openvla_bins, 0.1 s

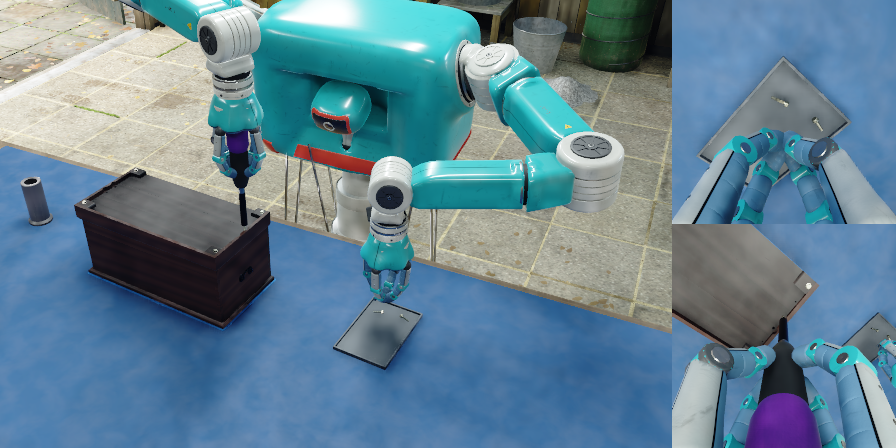R -152 -91 1140, 0 83 56, 81 33 -49, 22, tips 0 -18 122, 17 0 122, 0 18 122, -17 0 122. L 82 117 1210, -1 82 57, 53 -48 70, 0, tips 0 5 124, 6 0 124, 0 -5 123, -7 0 124. Base. Camera 837, 0 -83 -56

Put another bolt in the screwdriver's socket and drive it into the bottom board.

128 127 128 128 128 128 15 128 128 128 128 128 128 128 128 128 128 128 128 128 128 128 128 128 128 0 128 128 128 128 128 128 128 128 128 128 128 128 128 128 128
